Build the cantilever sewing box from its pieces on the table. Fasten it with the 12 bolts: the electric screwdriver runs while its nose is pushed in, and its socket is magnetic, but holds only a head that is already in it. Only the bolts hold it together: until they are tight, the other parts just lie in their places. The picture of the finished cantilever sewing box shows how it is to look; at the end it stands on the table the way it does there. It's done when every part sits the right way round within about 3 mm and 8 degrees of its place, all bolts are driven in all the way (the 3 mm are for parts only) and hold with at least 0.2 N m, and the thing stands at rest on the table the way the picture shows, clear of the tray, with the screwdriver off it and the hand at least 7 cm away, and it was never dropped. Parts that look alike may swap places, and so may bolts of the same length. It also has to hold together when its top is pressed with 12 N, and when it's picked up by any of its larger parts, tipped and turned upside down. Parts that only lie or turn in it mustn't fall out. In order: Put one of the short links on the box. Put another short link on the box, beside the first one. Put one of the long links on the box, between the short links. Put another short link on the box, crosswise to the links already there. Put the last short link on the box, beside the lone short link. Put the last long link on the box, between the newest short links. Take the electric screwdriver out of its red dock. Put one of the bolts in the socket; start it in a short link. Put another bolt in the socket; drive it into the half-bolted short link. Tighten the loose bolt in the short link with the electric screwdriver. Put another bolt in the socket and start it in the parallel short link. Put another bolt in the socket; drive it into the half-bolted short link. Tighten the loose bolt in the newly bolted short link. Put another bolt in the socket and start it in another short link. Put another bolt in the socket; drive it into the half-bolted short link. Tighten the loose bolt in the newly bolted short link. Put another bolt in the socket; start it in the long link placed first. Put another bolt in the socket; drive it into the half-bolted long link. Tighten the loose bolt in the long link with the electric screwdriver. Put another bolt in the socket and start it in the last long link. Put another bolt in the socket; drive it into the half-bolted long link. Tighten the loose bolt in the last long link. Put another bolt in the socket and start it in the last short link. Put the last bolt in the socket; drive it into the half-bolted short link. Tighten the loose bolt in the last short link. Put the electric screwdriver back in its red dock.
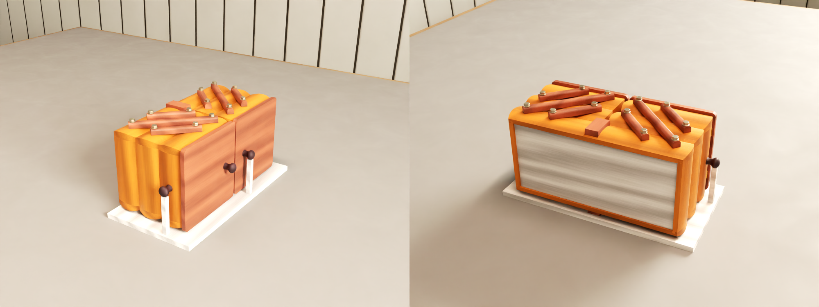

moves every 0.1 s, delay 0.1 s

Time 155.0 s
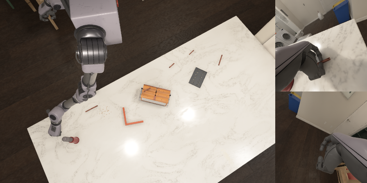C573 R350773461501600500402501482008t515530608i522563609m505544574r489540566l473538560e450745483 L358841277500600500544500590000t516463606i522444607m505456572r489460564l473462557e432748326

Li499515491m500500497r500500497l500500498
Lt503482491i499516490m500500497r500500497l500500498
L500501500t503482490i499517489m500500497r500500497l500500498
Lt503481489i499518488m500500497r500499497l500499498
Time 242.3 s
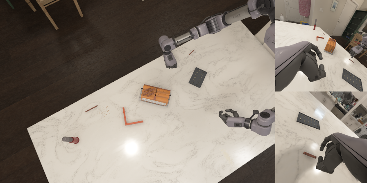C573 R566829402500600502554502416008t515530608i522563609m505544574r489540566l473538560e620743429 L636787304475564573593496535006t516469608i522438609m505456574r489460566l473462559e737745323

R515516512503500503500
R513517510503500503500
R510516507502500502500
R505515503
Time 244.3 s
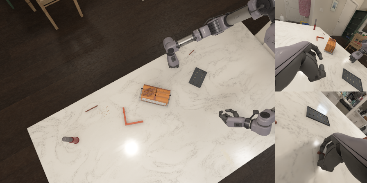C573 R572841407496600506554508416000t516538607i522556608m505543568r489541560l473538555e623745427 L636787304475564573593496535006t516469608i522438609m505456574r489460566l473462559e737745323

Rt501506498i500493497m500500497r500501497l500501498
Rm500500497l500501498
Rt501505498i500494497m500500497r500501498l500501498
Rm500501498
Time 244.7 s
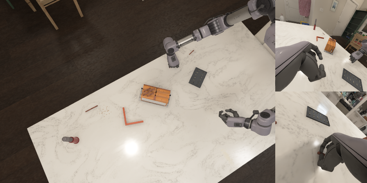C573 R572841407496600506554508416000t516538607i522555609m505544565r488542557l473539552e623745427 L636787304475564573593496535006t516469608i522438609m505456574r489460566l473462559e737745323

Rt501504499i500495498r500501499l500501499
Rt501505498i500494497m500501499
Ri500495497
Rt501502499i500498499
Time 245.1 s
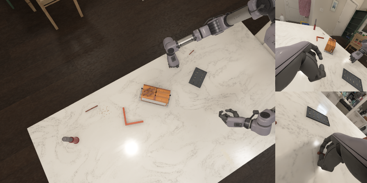C573 R572841407496600506554508416000t516538607i522555609m505545563r488543556l472540551e623745427 L636787304475564573593496535006t516469608i522438609m505456574r489460566l473462559e737745323

Rt500499500i500501500
Rm500499501
Rt500499500i500501500
Rt500499500i500501500
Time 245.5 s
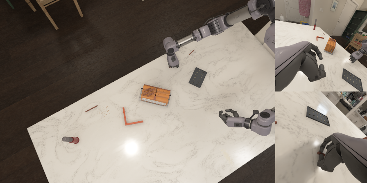C573 R572841407496600506554508416000t515537607i522556608m505544563r488543556l472540551e623745427 L636787304475564573593496535006t516469608i522438609m505456574r489460566l473462559e737745323

hold
Rt500496500i500505501
Rt500495500i500507501m500500504r500498504l500498503
Rt500495501i501508502m500500506r500499505l501498505
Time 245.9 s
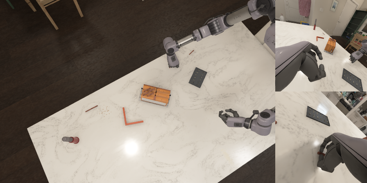C573 R572841407496600506554508416002t515534607i522558608m505544564r488543556l472540551e623745427 L636787304475564573593496535006t516469608i522438609m505456574r489460566l473462559e737745323

Ri500507502m500499507r500499505l501498506
Ri500506502m500500506r500499506l500499505
Rm500500504
Rt500499500i500505502m500501503r500499504l500500502
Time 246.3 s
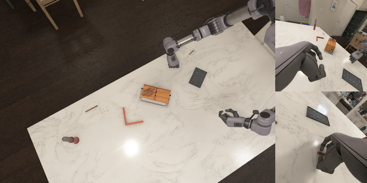C573 R572841407496600506554508416008t515530608i522563609m505543572r489541563l473537558e623745427 L636787304475564573593496535006t516469608i522438609m505456574r489460566l473462559e737745323

R501501500
R501498500m500500501
R502495499
R502490499
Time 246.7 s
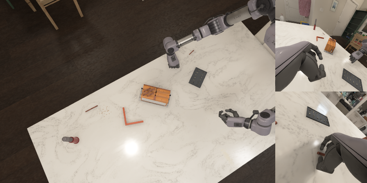C573 R572840407496600506554508416011t515529608i523567610m505544574r489540566l473538559e623745427 L636787304475564573593496535006t516469608i522438609m505456574r489460566l473462559e737745323

R501484499i500497500
R500479500i500496499
R500477499
R500481500
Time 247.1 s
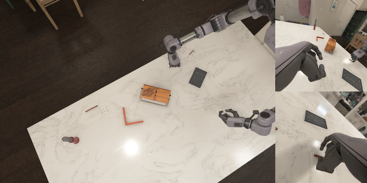C573 R572833406495600506554508416010t515529608i522565610m505544574r489540566l473538559e627744432 L636787304475564573593496535006t516469608i522438609m505456574r489460566l473462559e737745323

R500488499
R501495499
hold
hold
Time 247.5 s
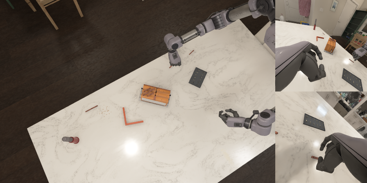C573 R572828406496600506554508416009t515529608i522564610m505543574r489540566l473538559e629743436 L636787304475564573593496535006t516469608i522438609m505456574r489460566l473462559e737745323

hold
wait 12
R497500499t500499500i500499500
R493500496499500499500t501502499i500497499m500500499r500500499
R489498493498500498500t501505498i500494498m500500497r500500497l500500498
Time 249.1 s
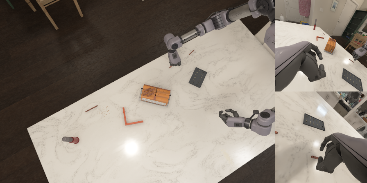C573 R571828406496600506554507416009t515529608i522563609m505543574r489540566l473538559e627743435 L636787304475564573593496535006t516469608i522438609m505456574r489460566l473462559e737745323

R485497490497500497500t501507498i499493497
R485497489497500497500t500499501i500502501m500500501r500500501l500500501
R488498490497500497500
R493499494498500498500
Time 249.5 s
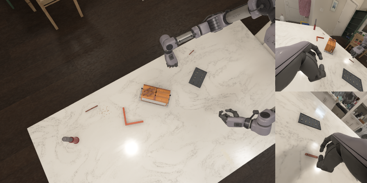C573 R566827402500600502554502416004t516533607i522560608m505543573r489540565l473537559e622743431 L636787304475564573593496536006t516469608i522438609m505456574r489460566l473462559e737745323

hold
hold
hold
hold
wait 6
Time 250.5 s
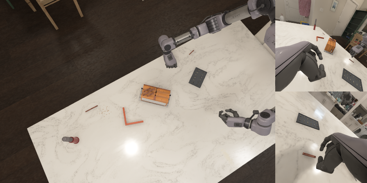C573 R565827401501600501554500416008t516530608i522563610m505544574r489540566l473538560e619743429 L636787304475564573593496535006t516469608i522438609m505456574r489460566l473462559e737745323

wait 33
R502502501
R506506504501498501500
R510512508502497502500
R513517511503495503500
R513519512503495503500
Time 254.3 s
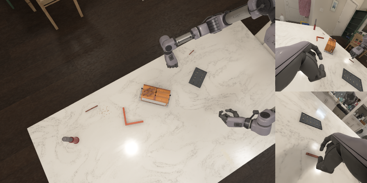C573 R567831403499600503556503417008t516530608i522563610m505544574r489540566l473538560e620743429 L636787304475564573593496535006t516469608i522438609m505456574r489460566l473462559e737745323

R512517510503496503500
R508515507502497503500
R505513503
R501511500
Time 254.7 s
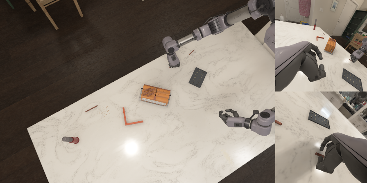C573 R572838407495600506561508421008t516530608i522563610m505544574r489540566l473538560e624745427 L636787304475564573593496535006t516469608i522438609m505456574r489460566l473462559e737745323

R500509499
R500506500t500501500i500499500
Rt500504499i500497499m500500499r500500499l500500499
R500502501501500500500t501507497i500495498m500500497r500500497l500500497
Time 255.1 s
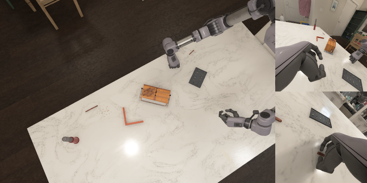C573 R572841407495600506561508421007t516531608i522562609m505544574r489540566l473538560e622745425 L636787304475564573593496535006t516469608i522438609m505456574r489460566l473462559e737745323

Rt501506498
Rt501506498i500495498m500500497r500500497l500500497
Rt500504499i500496499m500500497r500500497l500500498
Rt500504499i500496499m500500497l500500498
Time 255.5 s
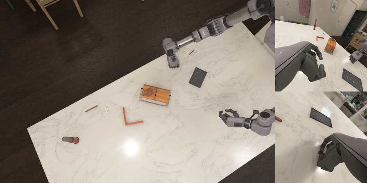C573 R572841407495600506561508421000t517538606i522557607m505544570r489540562l473538556e622745425 L636787304475564573593496535006t516469608i522438609m505456574r489460566l473462559e737745323

Rt500504499i500496499m500500497r500500497l500500498
R499501500t500505499i499495499m500500497l500501498
Rm500500497r500501497l500501498
Ri500494498m500500497l500501498
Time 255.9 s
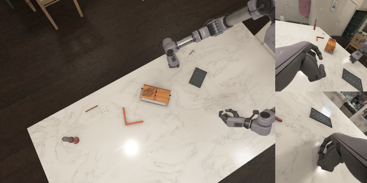C573 R572841407495600506561508421000t516539607i522556608m505544566r489540558l473538553e622745425 L636787304475564573593496535006t516469608i522438609m505456574r489460566l473462559e737745323

Rt501505498m500500497r500501498l500501498
Rt501506498m500501498r500501499
Rr500501499l500501499
Rr500502499l500501499
hold
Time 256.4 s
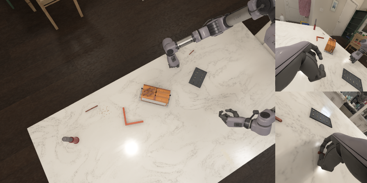C573 R572841407495600506561508421000t516539607i522556608m505545563r488543556l472540551e622745425 L636787304475564573593496535006t516469608i522438609m505456574r489460566l473462559e737745323

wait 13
Ri499493497
hold
hold
hold
hold
hold
hold
hold
hold
hold
hold
hold
hold
Rt502505498
hold
hold
R499500500 L500501500500500501500
R500498500 L500502500501499502500
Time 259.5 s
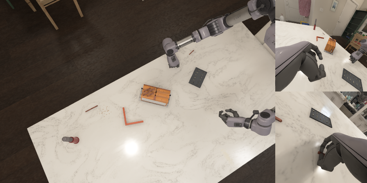C573 R572841407495600506561508421000t516539607i522556608m505545563r488543556l472540551e622745425 L636787304475564573593496535006t516469608i522438609m505456574r489460566l473462559e737745322

R501494500 L500504501503498504500
R502489499499501499500 L500506502504497507500t500501500
R504485496498502496500 L500508502504496509500
R506483491497503493500 L499508501504495510500i500499500
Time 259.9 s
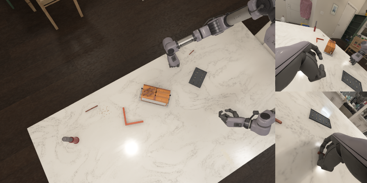C573 R572838407495600506561508421000t516538607i522556608m505545563r488543556l472540551e624745427 L636789304470560574593500538006t516469608i522438609m505456574r489460566l473462559e740744321

R508483484495506489500 L499509501505495511500
R511484478493509485500 L500510501505495511500
R513484475491510482500 L500510501505495511500
R514485475491510482500 L498509501505496511500t500501500
